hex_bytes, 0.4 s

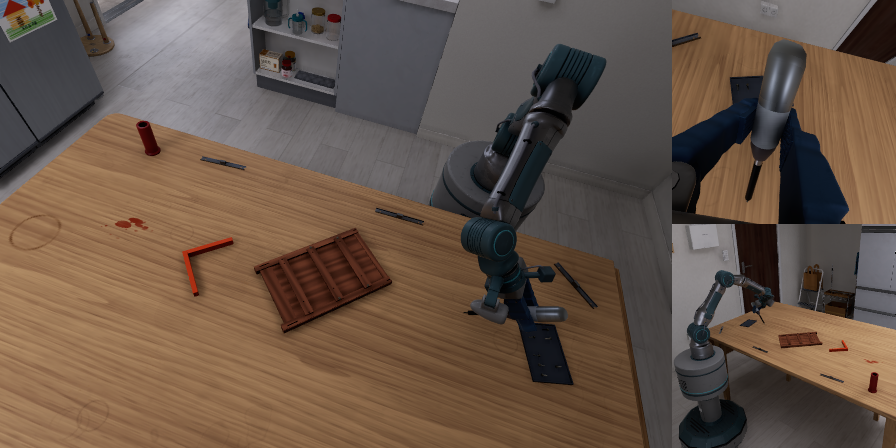R 484 744 333, 58 74 -36, -48 -4 -87, 29. Base. Camera 887, 7 79 61, 100 -9 0

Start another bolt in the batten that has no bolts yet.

56999746D5E09E49A3FFF800800800
